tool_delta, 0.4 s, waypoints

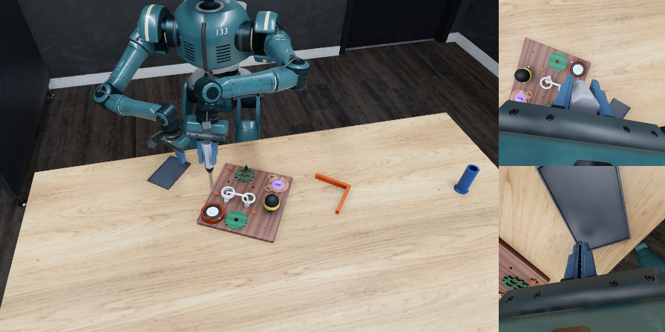R -259 1000 1015, 12 99 -2, -78 11 61, 2. L -128 789 798, -5 94 -34, -99 0 16, 28. Base. Camera 1044, 0 72 70, 100 1 0

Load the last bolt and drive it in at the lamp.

R508469493531491453498 L458539433501501499473 B500500500
